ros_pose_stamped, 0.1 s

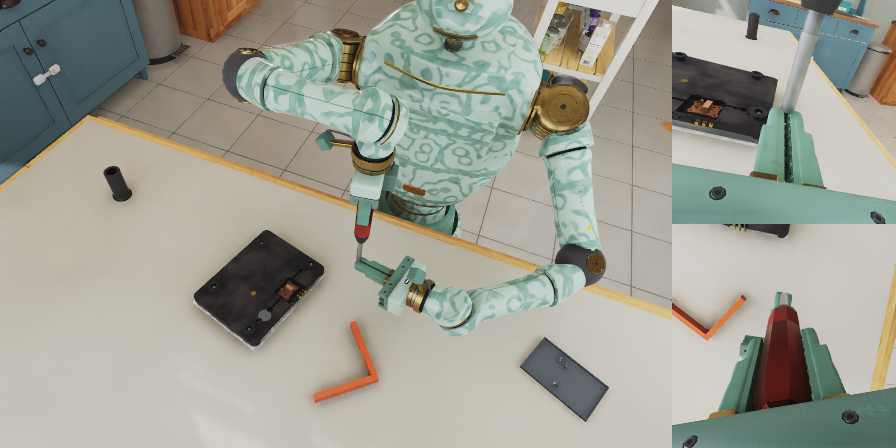R 483 -40 1036, 0 0 -100, -98 -18 0, 30. L 485 -30 870, -21 -97 -12, -98 21 1, 3. Base. Camera 1017 98 1671, -59 -21 -78, -39 92 4
right_pose: {position: {x: 0.4827, y: -0.0396, z: 1.0361}, orientation: {x: -0.768, y: 0.641, z: 0.001, w: 0.001}}
right_gripper: {position: 0.0296}
left_pose: {position: {x: 0.4846, y: -0.0296, z: 0.8705}, orientation: {x: 0.473, y: -0.579, z: 0.414, w: 0.519}}
left_gripper: {position: 0.0027}
base: {forward: 0.0000, left: 0.0000, turn_left: 0.000}

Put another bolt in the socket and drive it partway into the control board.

right_pose: {position: {x: 0.4823, y: -0.0394, z: 1.0339}, orientation: {x: -0.767, y: 0.641, z: 0.001, w: 0.000}}
right_gripper: {position: 0.0196}
left_pose: {position: {x: 0.4843, y: -0.0294, z: 0.8731}, orientation: {x: 0.471, y: -0.578, z: 0.416, w: 0.520}}
left_gripper: {position: 0.0053}
